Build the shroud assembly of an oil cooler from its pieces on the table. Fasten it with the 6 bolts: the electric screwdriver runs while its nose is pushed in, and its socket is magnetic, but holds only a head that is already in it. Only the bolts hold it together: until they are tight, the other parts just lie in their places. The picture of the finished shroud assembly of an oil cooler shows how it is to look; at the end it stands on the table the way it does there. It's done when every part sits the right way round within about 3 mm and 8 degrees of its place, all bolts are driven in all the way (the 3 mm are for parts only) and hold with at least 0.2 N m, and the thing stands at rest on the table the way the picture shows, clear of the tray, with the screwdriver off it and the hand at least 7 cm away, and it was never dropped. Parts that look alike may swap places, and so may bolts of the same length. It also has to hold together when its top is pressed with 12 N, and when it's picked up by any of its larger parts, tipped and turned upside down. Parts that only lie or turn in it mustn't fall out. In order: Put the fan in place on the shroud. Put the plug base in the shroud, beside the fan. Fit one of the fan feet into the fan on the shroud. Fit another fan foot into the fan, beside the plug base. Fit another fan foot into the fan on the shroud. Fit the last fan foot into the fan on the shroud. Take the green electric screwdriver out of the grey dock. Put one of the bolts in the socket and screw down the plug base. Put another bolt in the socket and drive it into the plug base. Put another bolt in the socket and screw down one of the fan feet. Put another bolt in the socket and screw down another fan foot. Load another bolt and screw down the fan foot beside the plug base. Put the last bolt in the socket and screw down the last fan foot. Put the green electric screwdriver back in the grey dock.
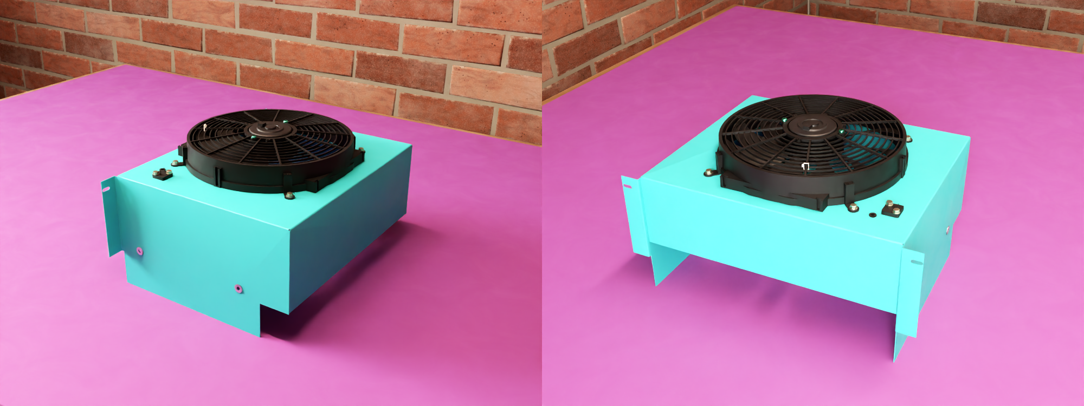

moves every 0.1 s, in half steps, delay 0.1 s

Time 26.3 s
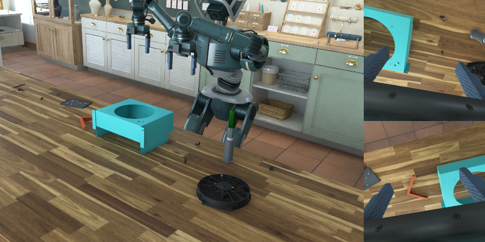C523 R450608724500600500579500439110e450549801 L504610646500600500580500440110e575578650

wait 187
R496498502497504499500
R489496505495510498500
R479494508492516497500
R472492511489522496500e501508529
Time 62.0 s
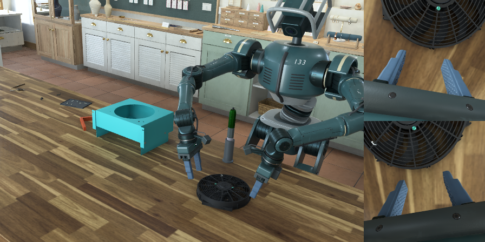C523 R520683558523597488454500411060e516614639 L572683534477597512545499589060e656611542

R500500500
hold
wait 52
L500502500
R502506499500498500500 L499506503
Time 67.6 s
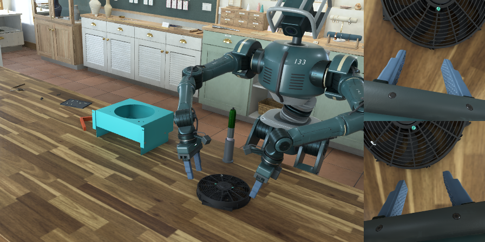C523 R520683558523597488453500411060e516614639 L572683535477597512545500589060e656611543

R504512498 L499510503500498500500
R504516498500498500500 L499516503
R506518499 L500520504499498498500
R506522499500498500500 L500522504
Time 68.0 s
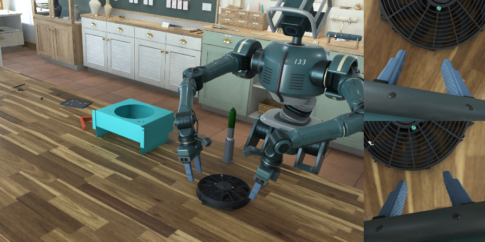C523 R521686558523597489455500411060e517615638 L571686535477597512544500590060e656612543

R506524499 L497522504500498500500
R505520497 L495520503
R507516496 L493516504
R507510496 L491510504
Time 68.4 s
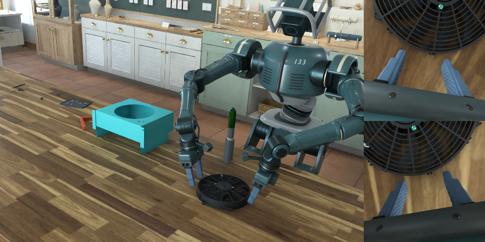C523 R522690558523597489455500411060e518618637 L571690536477597511543499590060e654614543

R509504496 L491504504
R509500496 L491500504
R512500497 L489500505
R513500494 L487500506
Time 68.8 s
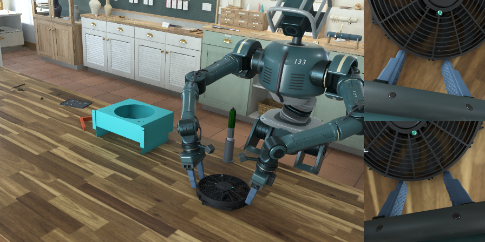C523 R524691557523597489455500411061e519618636 L569691537478597511543499590060e652615544

R518500491 L484500508
R522498489 L478498511
R525498488 L475496512
R527498487
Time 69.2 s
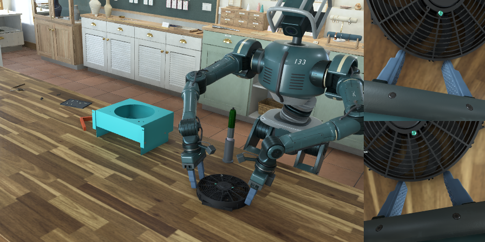C523 R524692557521597490455500411061e520618635 L569692537480597511543499590061e651615544

hold
hold
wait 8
R527490487 L475488512
R527478487 L475476512
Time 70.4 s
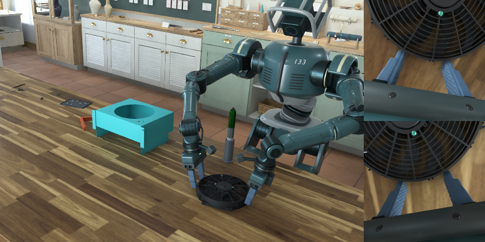C523 R524691557520597490455500411062e520618635 L569692537481598510543499590061e650615544

R526460490 L477458516
R525444492496496493500 L477440518504498509500
R509434500498494496500 L485432520503494505500
R492424506498492496500 L497426517501492502500
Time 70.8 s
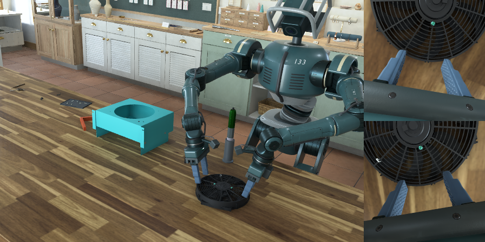C523 R527684556522597489456500410060e519614635 L566684539478597511543499590060e650612544

R491418509499490498500 L497422526500490500500
R490418512500488500500 L497424530500488500500
R489422514500484500500 L496428538500484500500
R485426519500480500500 L496428546500480500500e503454501
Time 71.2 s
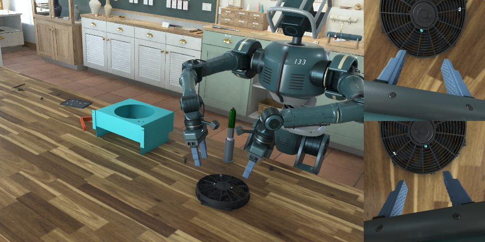C523 R525667558524597490463500407060e515606638 L565667544477597509536500593060e653603542

R484434521502478499500e492464511 L493432550500480500500
R484442521502480499500 L493440550502480499500e493462504
R488452517500484500500 L492452539500484500500
R493472512500488500500 L495470527500488500500
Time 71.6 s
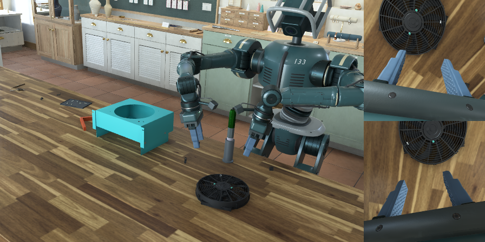C523 R521651562525597494478500403060e513598641 L564652554475597506521500598060e652593543

R494480505500492500500 L494478516
L499492507502498499500
L501498502
L500500500
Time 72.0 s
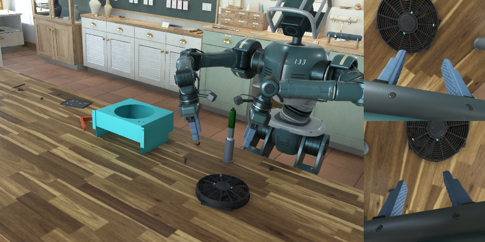C523 R520647563525597496484500401060e512596641 L563648558475597504515500599060e651591543

hold
hold
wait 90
R500508500500502500500 L502508495500502500500
R500526496500506500500 L506524481500506500500
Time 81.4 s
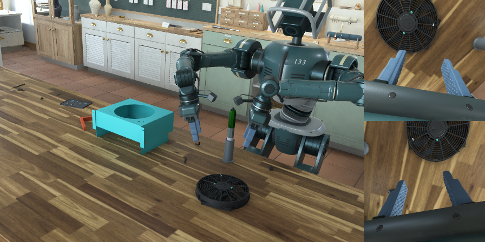C523 R520647563525597496483500401060e512596641 L563648558476597504516499599060e651591543

R499546489500512500500 L515542466500512500500
R499564485500518500500 L521560452500516500500
R501578484500522500500 L525572441500520500500
R500586482500522500500 L524578439500522500500
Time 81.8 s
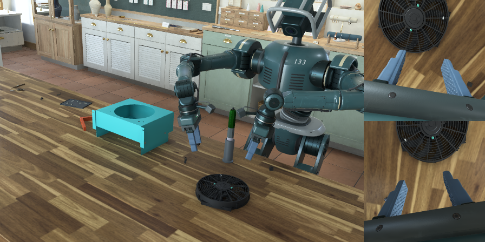C523 R520659561525597493473500404060e513601641 L566658550476597507525499597060e654596542

R498588483500522500500 L525578441500520500500
R495584485500520500500 L523578447500518500500
R495570489498514501500 L517574458498514501500
R498552496 L509562478498508501500
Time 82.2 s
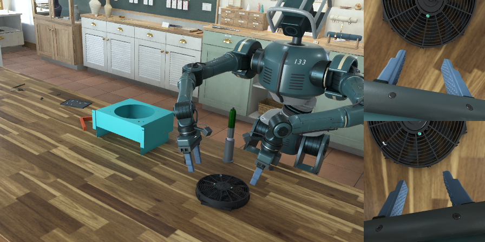C523 R519677558524597490458501409060e516611638 L571676538477597511539499592060e657606542

R500532500 L504542494
R500514500500500500500 L502518499
L500504500500500500500
hold
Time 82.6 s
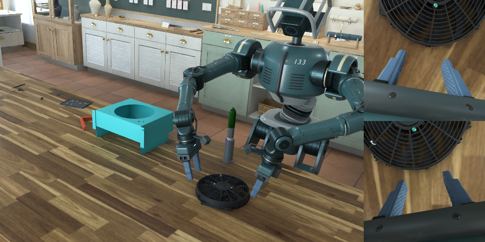C523 R519683557523597489457500410060e517615637 L572683536477597511542499591060e657611542

hold
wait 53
R502504499 L498504501
R502510499 L496510500
R502516499500498500500 L494514501500498500500
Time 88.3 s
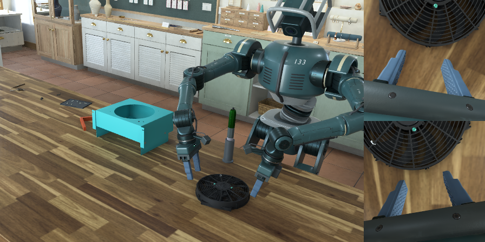C523 R519683557523597489457500410060e517615637 L572683536477597511542499591060e657611542

R502520499 L492518502
R504522498500498500500 L493522504
R504522498 L495526503
R505520497 L494522501
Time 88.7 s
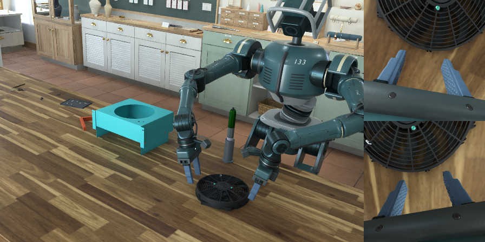C523 R520688557523597490458500409060e519617636 L571687537477597511541499591060e655613543

R505516497 L493518504
R507510496 L493510504
R509504496 L493504504500498500500
R511500495 L491500504
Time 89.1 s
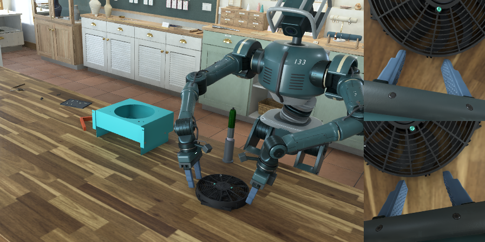C523 R521691557523597490458500409060e520619635 L569691537477597511541499591060e653615544

R512498497 L489500505
R512498497 L488502503
R516500492 L483500506
R527500487 L472498511
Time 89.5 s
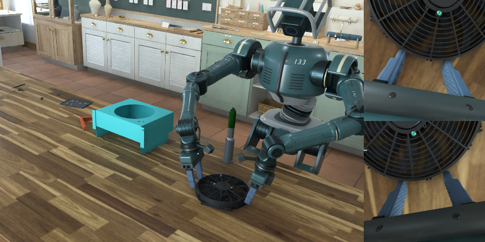C523 R522691556522597490458500409061e521619635 L568692537478597511540499592061e651616544

R539500483 L461496517
R540500482 L460496518
R540500482496498491500
hold
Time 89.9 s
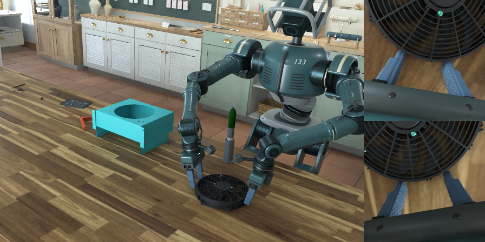C523 R522691556519598491458500409062e521618634 L568692537482598510540498592062e649616545

hold
hold
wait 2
R540498482 L460492519
R540496482 L462490518
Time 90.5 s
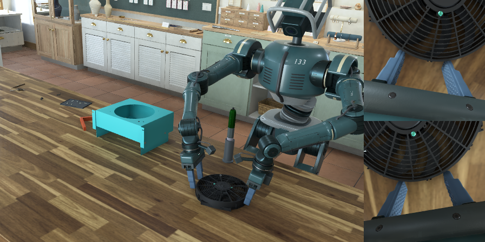C523 R522691556519598491458500409062e521618634 L568692537483598510540498591062e648615545

R543492483 L462486518
R544486485 L465480519
R544484485 L464476522
R544486485 L464478522
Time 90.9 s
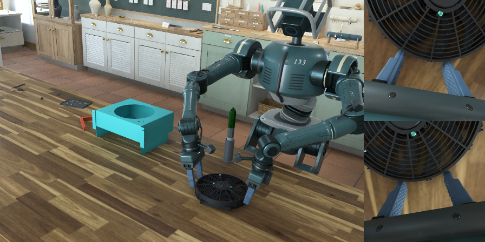C523 R522690556519598491458500409062e521618634 L567691537483598509540499591062e648615545

R546490484 L465482519
L465484519
hold
hold
hold
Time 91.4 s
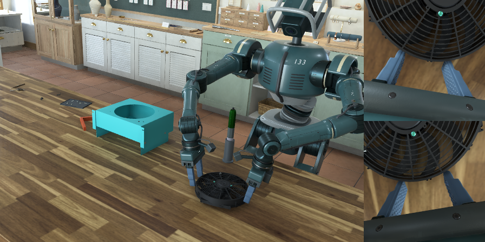C523 R522689556518598491457500409062e520617634 L567690537483598509541499591062e648614544

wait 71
R546494484 L465484519
R546484484 L465476519e496490500
R546470484 L466464521
R546458484 L465452524
R544448485496494487500 L464442526504496513500
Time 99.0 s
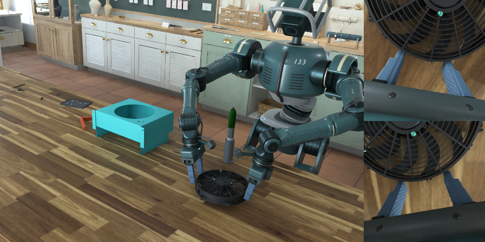C523 R522685556518598491458500409062e519615635 L568686537483598509541499591062e649612544

R543438488496492487500 L462430532504494513500
R543434492494492487500 L463424534504494513500
R542432495494490487500e491466504 L462420536505492515500
R540432496496488487500 L462422541505490515500
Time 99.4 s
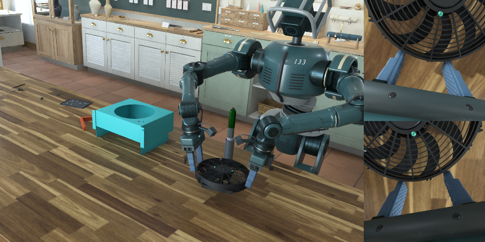C523 R521672557519598491461499408062e517609637 L567674540483598508537499593062e650606543

R540436500496486487500 L462426545504486513500
R538440506497482486500 L461430552503484514500
R537440508497480486500 L458428556503482516500
R540444509497478486500 L462428559503480514500
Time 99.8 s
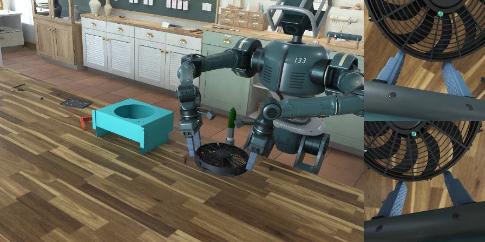C523 R519659560520598494469500405063e514602639 L566662547483598506529499596062e651599543

R539450508497476486500 L460432555503480514500
R541460507497478486500 L459440549503482516500
R544470503497482486500 L461452539503486516500
R547478500497486486500 L464462531503490516500
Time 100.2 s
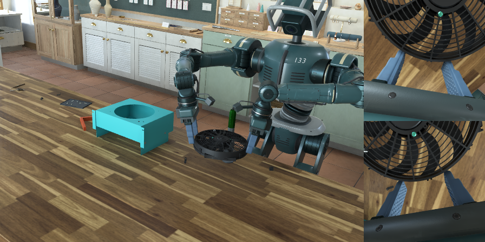C523 R517649564520598496480500402063e512597641 L566651556483598504517499598062e650592543

R547488495
R547496492497492486500 L463482511
R549500492 L464486509502496517500
hold
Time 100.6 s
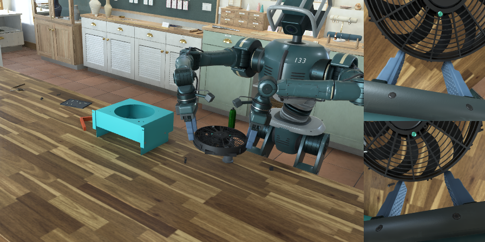C523 R517647565520598497482501402063e512595642 L565649558483599504515499599062e649591544

hold
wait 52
B500499500
hold
B500498500
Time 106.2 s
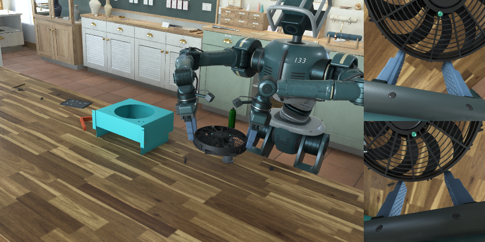C523 R516647565520598497482500402063e512595642 L565649558483599504515499599062e649590544

B500496500
B500495500
B500495500
B500495500
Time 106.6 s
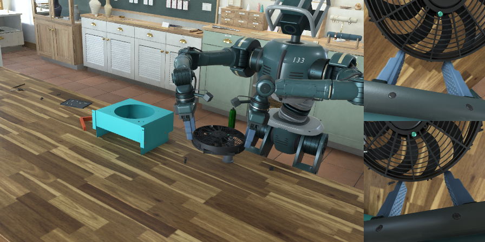C523 R515647566520598497482500402063e510595643 L564649560483599504515499599062e648590545

B500494500
B500493500
B500493500
B500492500
